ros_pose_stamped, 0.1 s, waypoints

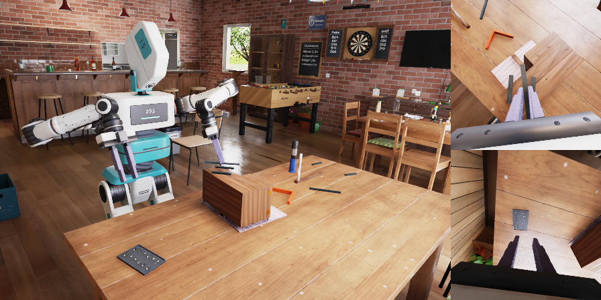R 530 -297 1031, 42 6 -90, -14 99 0, 36. L 502 164 993, 27 21 -94, 76 -64 8, 13. Base. Camera 1509 -729 1457, -71 64 -30, 66 75 4
right_pose: {position: {x: 0.5304, y: -0.2968, z: 1.0307}, orientation: {x: -0.069, y: 0.973, z: 0.016, w: 0.218}}
right_gripper: {position: 0.0362}
left_pose: {position: {x: 0.5021, y: 0.1638, z: 0.9927}, orientation: {x: -0.890, y: -0.421, z: -0.171, w: 0.036}}
left_gripper: {position: 0.0133}
base: {forward: 0.0000, left: 0.0000, turn_left: 0.000}

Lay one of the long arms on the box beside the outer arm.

right_pose: {position: {x: 0.5302, y: -0.2964, z: 1.0305}, orientation: {x: -0.066, y: 0.974, z: 0.020, w: 0.217}}
left_pose: {position: {x: 0.5003, y: 0.1757, z: 0.9760}, orientation: {x: -0.924, y: -0.333, z: -0.177, w: 0.064}}
left_gripper: {position: 0.0064}
